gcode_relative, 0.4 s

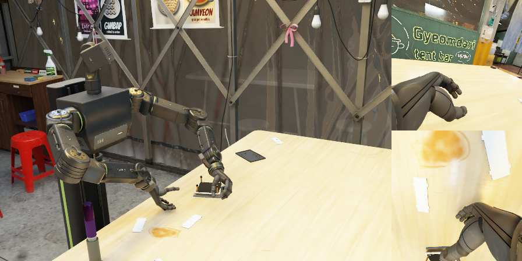R 443 10 57, 54 81 -24, -19 -17 -97, 70, tips 12 -2 105, 17 80 105, 4 81 105, -10 81 102, -23 80 90. L 630 42 102, 13 -79 -59, -99 -7 -13, 24, tips 13 -21 104, 20 -58 105, 6 -57 105, -8 -34 55, -18 -33 50. Base. Camera 1397 -1172 837, -55 78 -31, 82 56 -5

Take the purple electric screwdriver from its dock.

T1 G91 G1 X-5.3 Y-15.8 Z3.9 A9.1 B10.6 C-7.3 S69.3
T2 G91 G1 X0.0 Y0.0 Z0.0 A0.0 B0.0 C0.0 S24.0
